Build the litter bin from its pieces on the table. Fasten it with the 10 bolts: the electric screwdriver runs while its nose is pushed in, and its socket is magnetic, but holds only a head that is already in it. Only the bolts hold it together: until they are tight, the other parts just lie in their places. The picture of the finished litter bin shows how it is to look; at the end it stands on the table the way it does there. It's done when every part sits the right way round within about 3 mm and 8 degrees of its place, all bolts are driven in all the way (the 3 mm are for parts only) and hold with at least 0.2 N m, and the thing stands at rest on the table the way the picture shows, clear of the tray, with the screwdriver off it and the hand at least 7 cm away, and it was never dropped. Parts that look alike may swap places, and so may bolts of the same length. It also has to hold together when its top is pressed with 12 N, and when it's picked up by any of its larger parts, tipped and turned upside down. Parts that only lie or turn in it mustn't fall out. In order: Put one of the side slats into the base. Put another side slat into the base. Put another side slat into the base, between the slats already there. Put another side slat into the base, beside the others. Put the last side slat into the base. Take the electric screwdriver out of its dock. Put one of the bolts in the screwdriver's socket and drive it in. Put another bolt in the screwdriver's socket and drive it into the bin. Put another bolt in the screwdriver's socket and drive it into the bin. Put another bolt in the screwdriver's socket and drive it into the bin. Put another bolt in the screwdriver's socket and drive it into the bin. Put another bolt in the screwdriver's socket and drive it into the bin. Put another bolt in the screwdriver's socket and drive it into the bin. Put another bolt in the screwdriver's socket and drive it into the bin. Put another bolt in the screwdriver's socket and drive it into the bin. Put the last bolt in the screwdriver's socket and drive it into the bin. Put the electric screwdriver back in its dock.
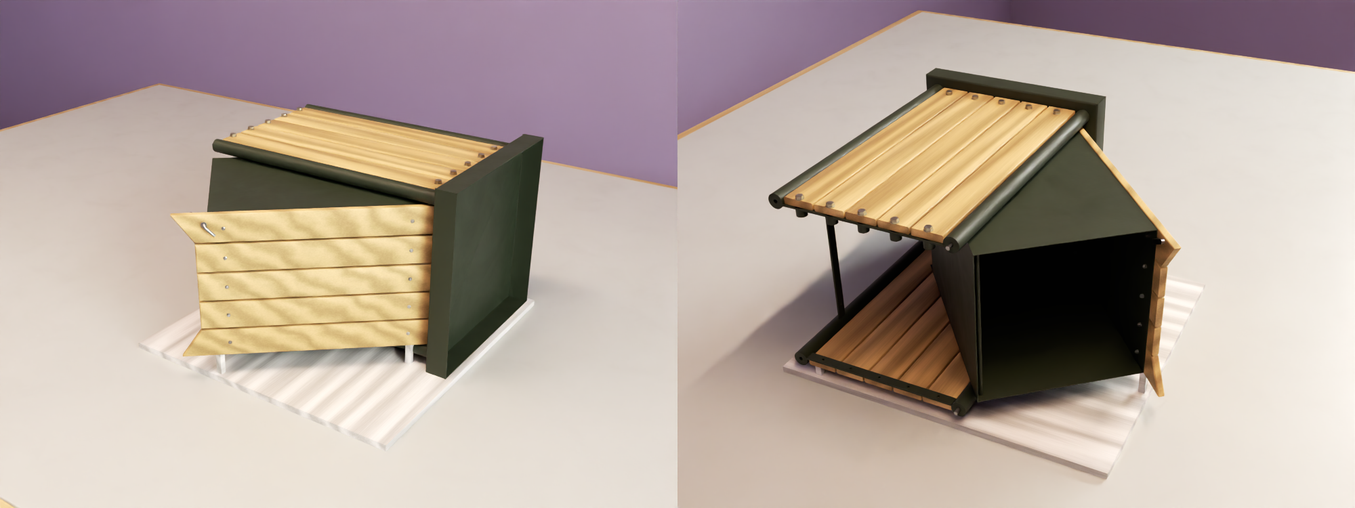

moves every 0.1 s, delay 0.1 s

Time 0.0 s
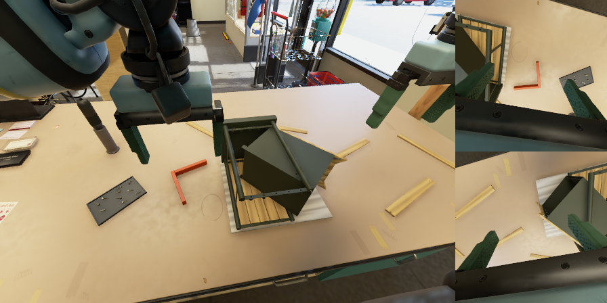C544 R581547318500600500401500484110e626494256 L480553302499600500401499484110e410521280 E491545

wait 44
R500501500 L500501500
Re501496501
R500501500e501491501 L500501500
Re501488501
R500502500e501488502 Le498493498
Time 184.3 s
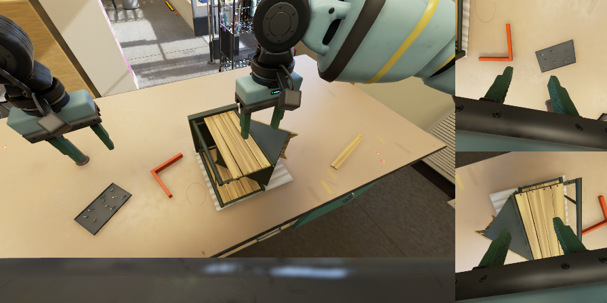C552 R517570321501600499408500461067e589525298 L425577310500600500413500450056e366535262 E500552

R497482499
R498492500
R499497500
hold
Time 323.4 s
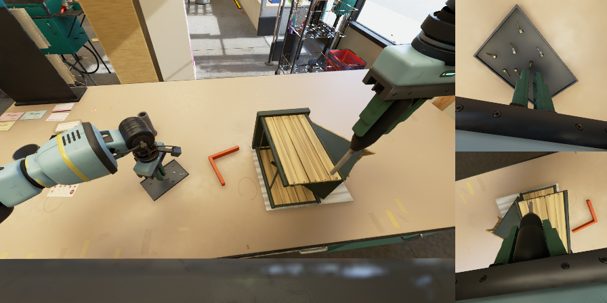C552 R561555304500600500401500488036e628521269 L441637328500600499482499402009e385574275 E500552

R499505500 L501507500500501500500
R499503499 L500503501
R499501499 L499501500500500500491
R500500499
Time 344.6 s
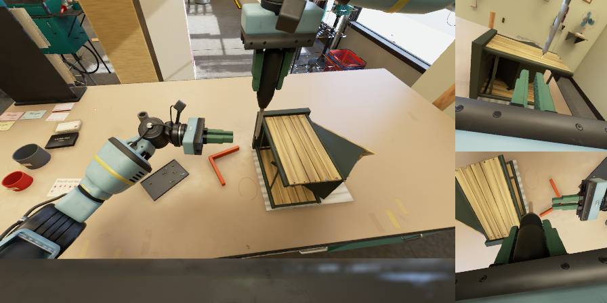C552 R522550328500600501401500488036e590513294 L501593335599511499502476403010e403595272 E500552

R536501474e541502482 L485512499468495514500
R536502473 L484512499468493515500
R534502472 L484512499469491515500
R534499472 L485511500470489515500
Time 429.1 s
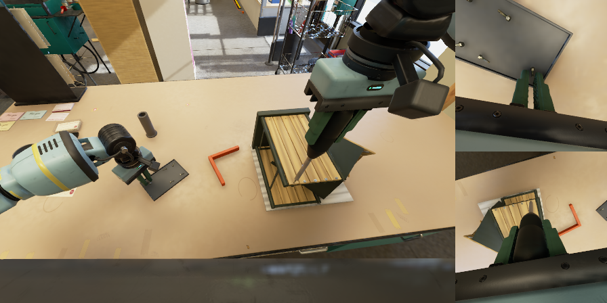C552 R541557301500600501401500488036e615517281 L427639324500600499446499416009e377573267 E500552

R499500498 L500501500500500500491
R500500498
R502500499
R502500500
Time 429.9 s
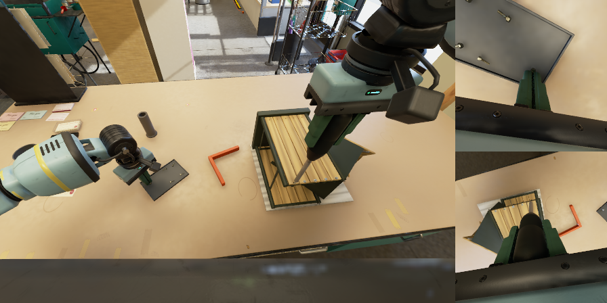C552 R541558301499600500401499488036e615517282 L428640325500600499446499416002e378573268 E500552

R499501499
R500501498
R501501498
R502502500
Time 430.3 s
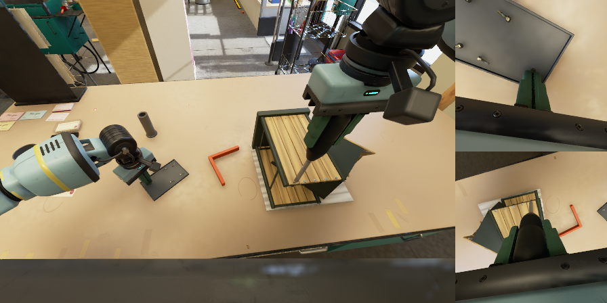C552 R541558301500600501401500488036e615517281 L428640325500600499446499416002e378573267 E500552

hold
R500502502
R499503502
R498503501
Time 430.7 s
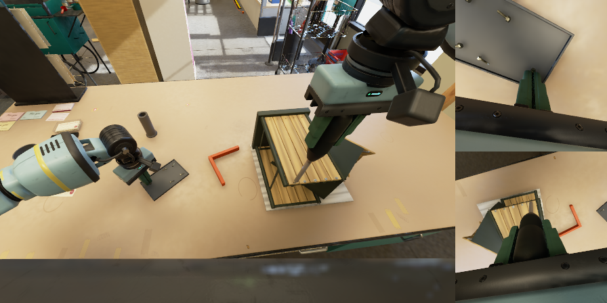C552 R541558301499600501401499488036e615518281 L428640325500600499446499416002e378573268 E500552

hold
R500503499
R501503499
hold
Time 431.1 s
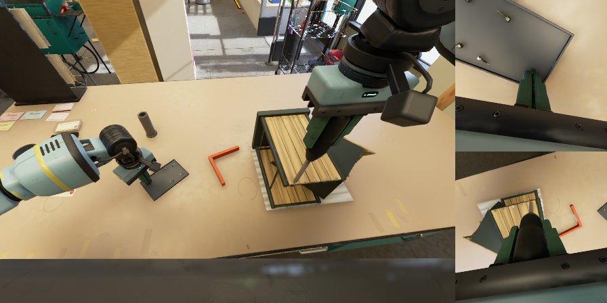C552 R541559301500600501401500488036e615518282 L428640325500600499446499416002e378573267 E500552

hold
hold
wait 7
R500500500 L500500500
R500501500 L500495499
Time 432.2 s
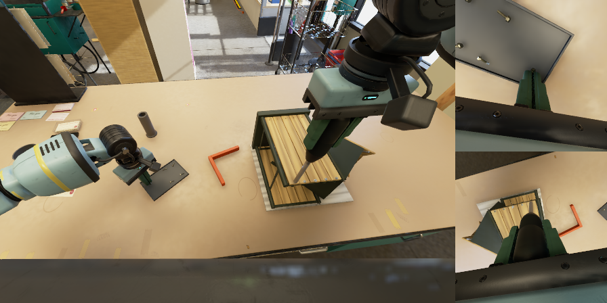C552 R541559301500600501401500488036e615518282 L427640324500600499446499416002e378573267 E500552

R500503499 L501487499
R500504499 L504478500
R500506500499500500500 L509474501500499498500
L522474504499496488500
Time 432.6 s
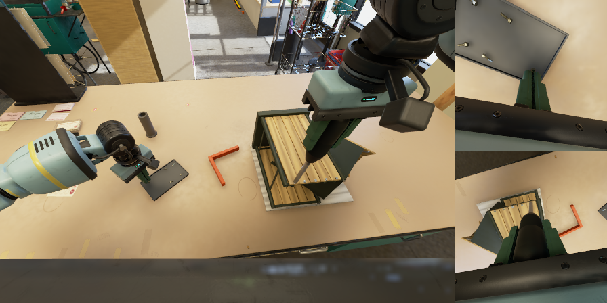C552 R541560301500600502401500488036e615518282 L428634324500600499446499416002e377571268 E500552

L536476506498492478500
R499504500 L546479506498490473500
L551482506497490471500
L552483505496491470500
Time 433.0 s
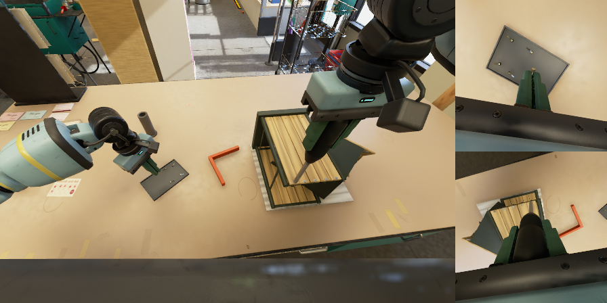C552 R541561301500600501401500488036e615519282 L445623327532595499459513410002e378573268 E500552

L550482504495491471500
L548480504494491471500e509516499
L547479505493492471500
L547479506492493471500
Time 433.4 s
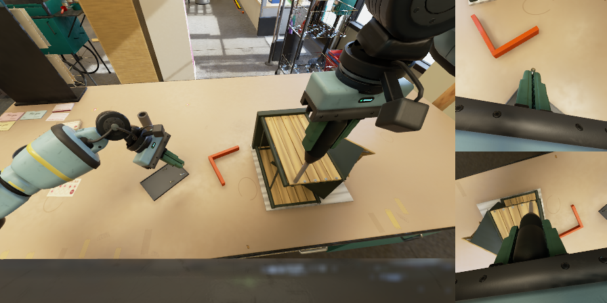C552 R541560301500600501401500488036e615519282 L464616328565576499476519405002e381578268 E500552

R499505500 L547480507491494471500
L546480506491495471500
R500504499 L546480505490496471500
L546479505490496471500
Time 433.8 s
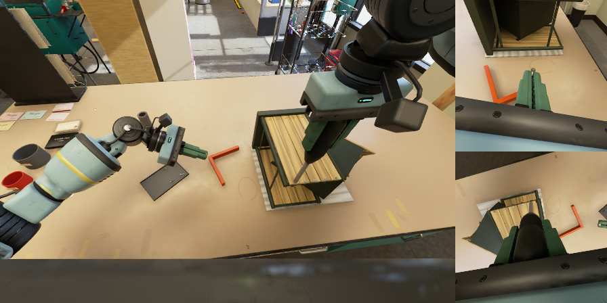C552 R541561301500600501401501488036e615519282 L485607331592540498492513401002e391589269 E500552

R500505500 L546480506490497473500
L544486505493499481500
L540492503497500490500
L529496502
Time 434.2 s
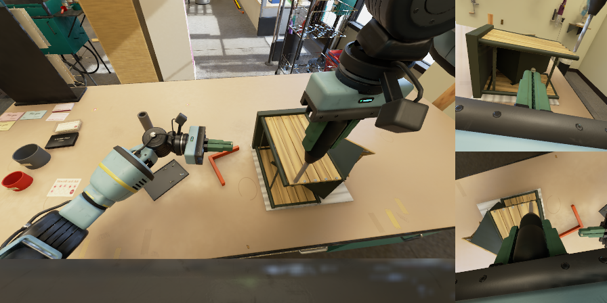C552 R541561301500600501401500488036e615519282 L505599333600503498498501400002e409601269 E500552

L517498501
L507499500500499500500
L502500500
hold
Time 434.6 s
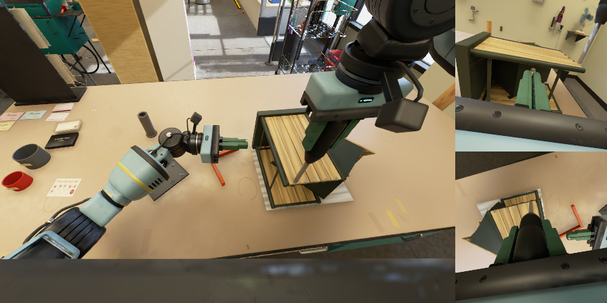C552 R541561301500600501401500488036e615519282 L514598334600500499499500400002e415602271 E500552

hold
hold
R499506500
hold
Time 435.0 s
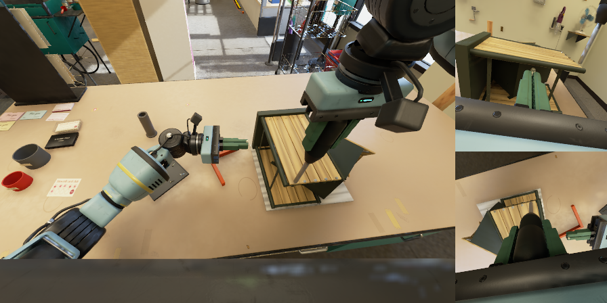C552 R541561301500600501401500488036e615519282 L514598334600500499499500400002e415602271 E500552

hold
R500507500
hold
hold
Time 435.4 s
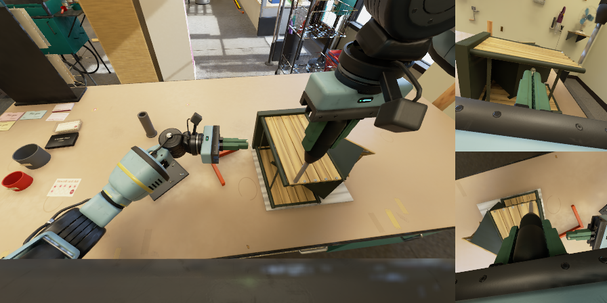C552 R541561301500600501401501488036e615519282 L514598334600500499499500400002e415602271 E500552

hold
R500507500
hold
hold
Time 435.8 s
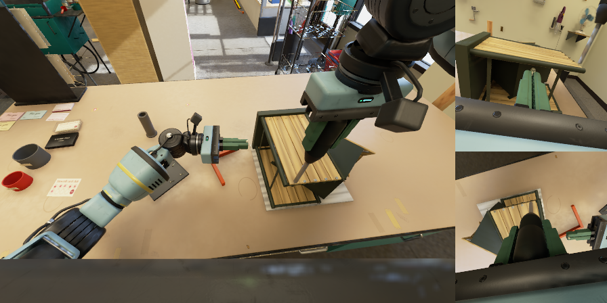C552 R541561301500600501401500488036e615519282 L514598334600500499499500400002e415602271 E500552

hold
hold
hold
hold
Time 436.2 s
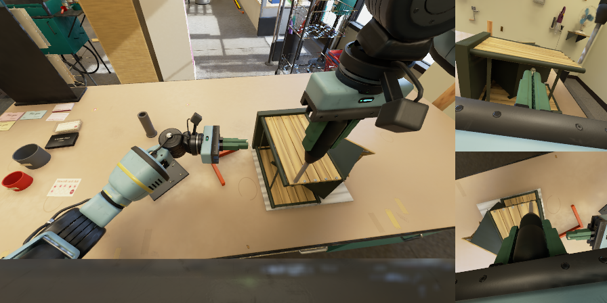C552 R541561301500600501401500488036e615519282 L514598334600500499499500400002e415602271 E500552

hold
R499508500
hold
hold
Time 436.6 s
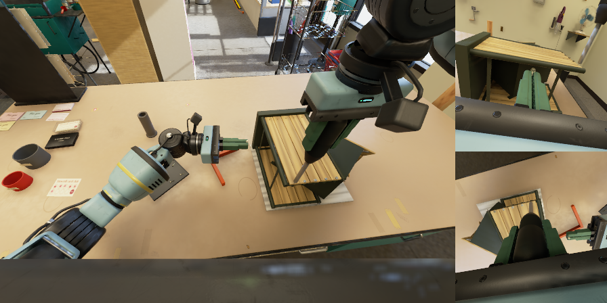C552 R541561301500600501401500488036e615519282 L514598334600500499499500400002e415602271 E500552

R500508500
Re502501499
Le500499501
Re501503500
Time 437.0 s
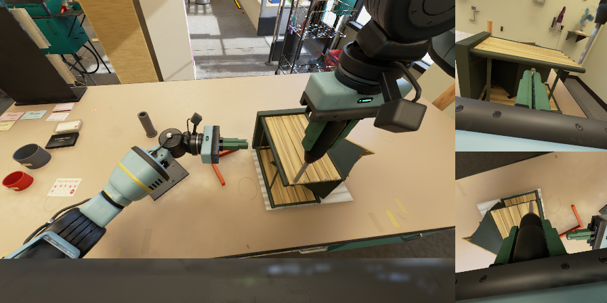C552 R541562302500600501401501488036e615520283 L514599334600500499499501400002e416603272 E500552

R499509500
R499509499
R500509499
hold
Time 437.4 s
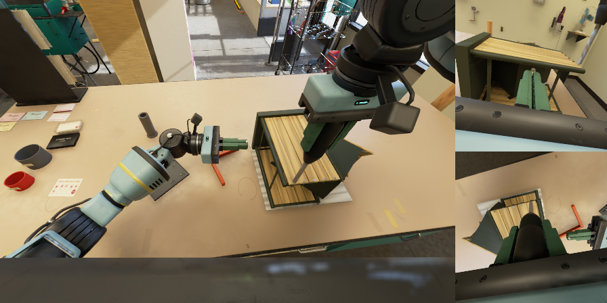C552 R541562302501600501401501488036e615519283 L514599334600500499499500400002e415602271 E500552

hold
hold
hold
hold
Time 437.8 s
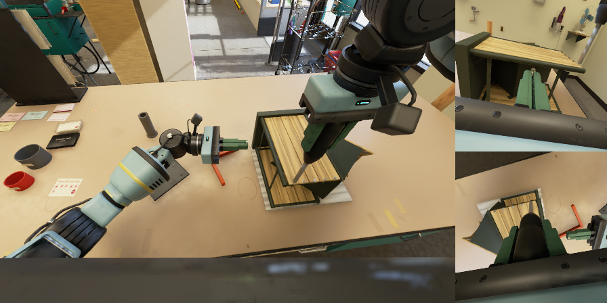C552 R541562302500600502401501488036e615519283 L514599334600500499499500400002e416602271 E500552

hold
hold
hold
hold
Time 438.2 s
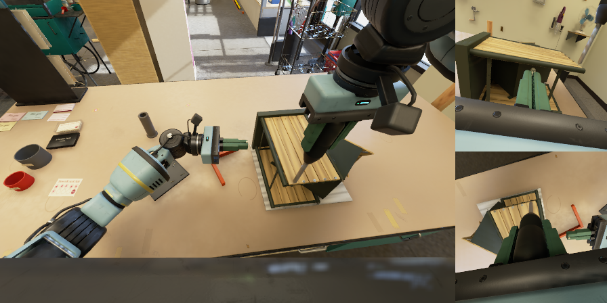C552 R541562302500600502401501488036e615519283 L514599334600500499499500400002e416602271 E500552

hold
hold
hold
hold
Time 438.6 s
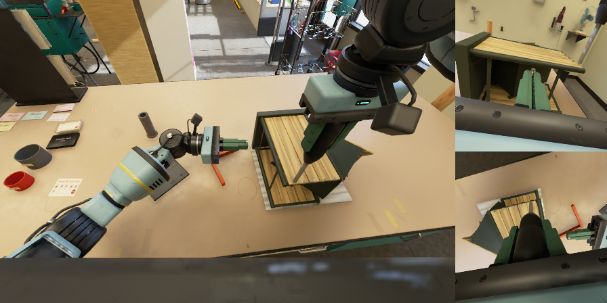C552 R541562302500600502401501488036e615519283 L514599334600500499499500400002e415602271 E500552

hold
R500508500
R500505500
R500502500
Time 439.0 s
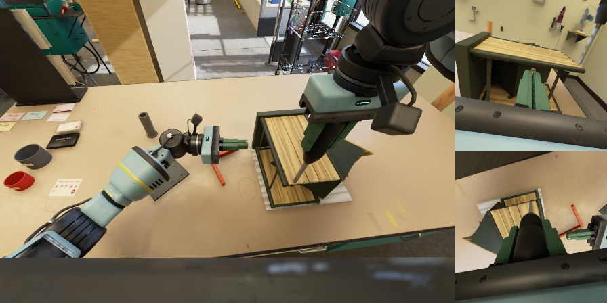C552 R541562302500600501401501488036e615519283 L514599334600500499499500400002e416602271 E500552

R499499499
R499498499
R500497499
R501497499
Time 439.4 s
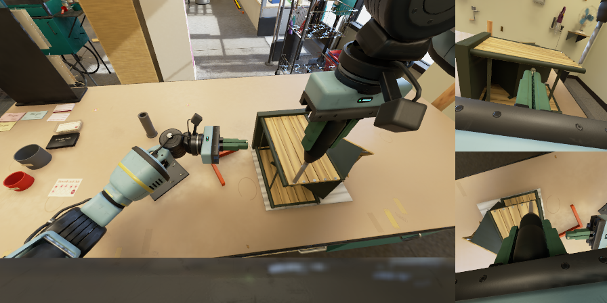C552 R541561302500600501401500488036e615519282 L514599334600500499499500400002e415602271 E500552

hold
hold
hold
hold
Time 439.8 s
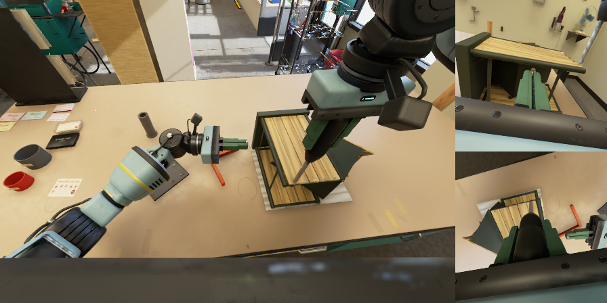C552 R541560301500600501401500488036e615519282 L514599334600500499499500400002e415602271 E500552

R500499500
hold
hold
hold
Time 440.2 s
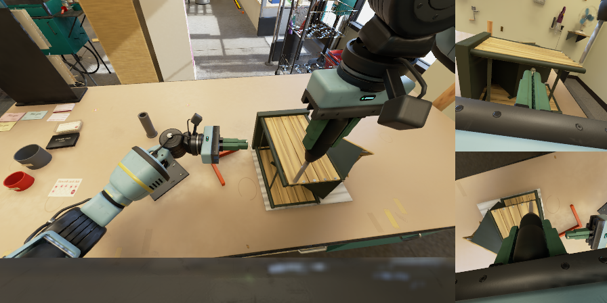C552 R541560301500600501401500488036e615519282 L514599334600500499499500400002e415602271 E500552

hold
hold
hold
hold
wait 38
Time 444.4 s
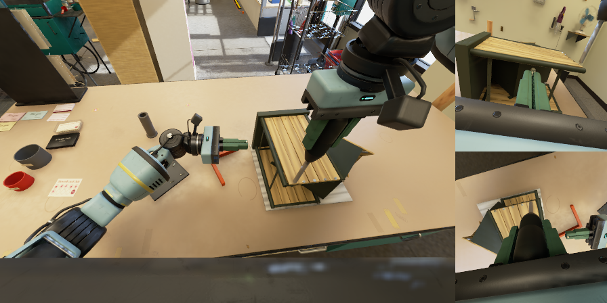C552 R541560302500600501401500488036e615519282 L514599334600500499499500400002e415602271 E500552

hold
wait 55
R499499499
R499499500
R499499500
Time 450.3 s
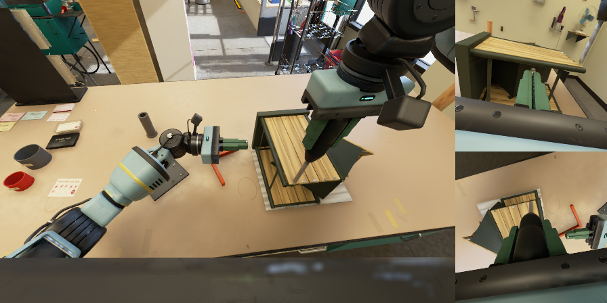C552 R541560301500600501401500488036e615519282 L514599334600500499499500400002e415602271 E500552

hold
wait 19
R500500500
R500502500
R500503500
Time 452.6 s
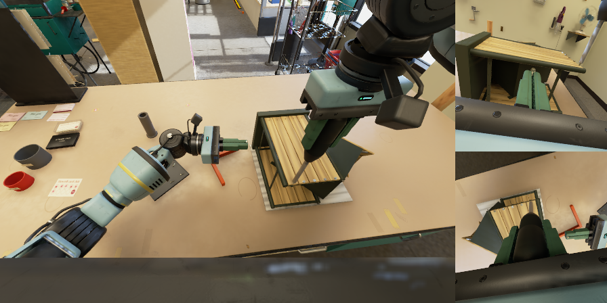C552 R541560302500600501401500488036e615519282 L514599334600500499499500400002e415602271 E500552

R500504499
R500505499
hold
R500503500
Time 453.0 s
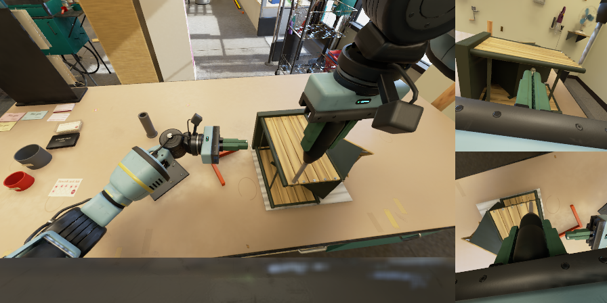C552 R541561302500600501401500488036e615519283 L514599334600500499499500400002e415602271 E500552

hold
hold
R500504500
hold
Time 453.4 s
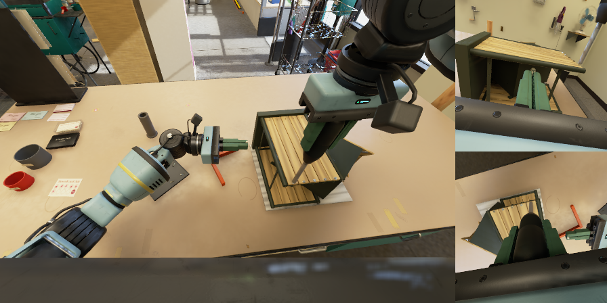C552 R541561302500600501401500488036e615519283 L514599334600500499499500400002e415602271 E500552

hold
R500503499
hold
R499504500
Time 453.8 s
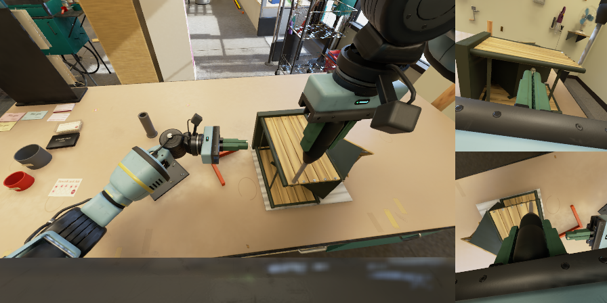C552 R541562302500600501401500488036e615520283 L514599334600500499499500400002e415602271 E500552

hold
hold
R500503500
hold
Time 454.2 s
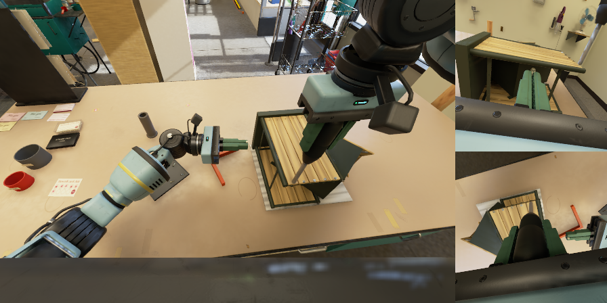C552 R540562302500600501401500488036e615520283 L514599334600500499499500400002e415602271 E500552

R500504500
hold
hold
hold
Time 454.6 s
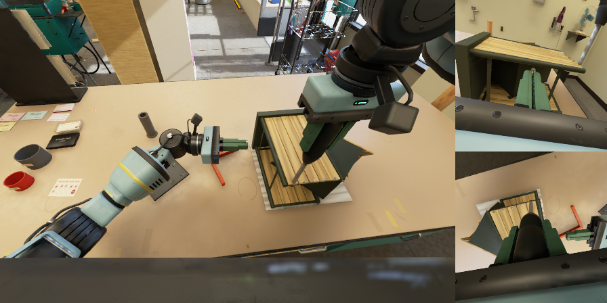C552 R541562302500600501401500488036e615520283 L514599334600500499499500400002e415602271 E500552

hold
hold
hold
hold
